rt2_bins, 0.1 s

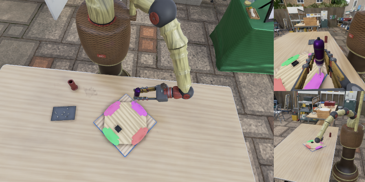R 491 278 185, -1 -94 -35, -100 0 1, 34. Base. Camera 858 241 959, -45 4 -89, -7 99 8

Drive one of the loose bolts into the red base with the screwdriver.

0 128 129 127 128 128 128 215 128 128 128
